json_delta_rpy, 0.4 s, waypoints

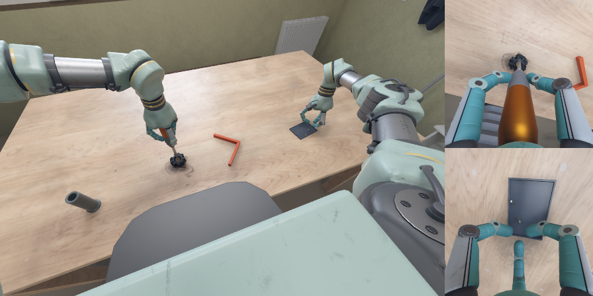R 452 -608 797, -21 6 -98, 94 -27 -22, 24, tips 0 -20 132, 17 10 133, -17 10 133. L 485 38 917, 1 2 -100, 76 -65 -1, 29, tips 0 23 146, 20 -10 145, -20 -11 145. Base. Camera 94 -26 1352, 54 -19 -82, -33 -94 0

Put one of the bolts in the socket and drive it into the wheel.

{"right": {"position": {"x": 0.0, "y": -0.2, "z": 0.0}, "thumb": {"thumb_x": 0.0, "thumb_y": -0.3, "thumb_z": -0.3}, "index": {"index_x": -0.3, "index_y": -0.5, "index_z": -0.6}, "middle": {"middle_x": -0.1, "middle_y": -0.4, "middle_z": -0.4}}, "left": {"position": {"x": -0.7, "y": 0.5, "z": -11.7}, "rotation": {"roll": 0.0, "pitch": 0.1, "yaw": 0.0}, "grip": 0.10, "thumb": {"thumb_x": 2.0, "thumb_y": -26.0, "thumb_z": -14.0}, "index": {"index_x": -26.0, "index_y": 21.0, "index_z": -20.0}, "middle": {"middle_x": 21.8, "middle_y": 14.4, "middle_z": -13.9}}, "base": {"forward": 0.0, "left": 0.1, "turn_left": 0.0}}
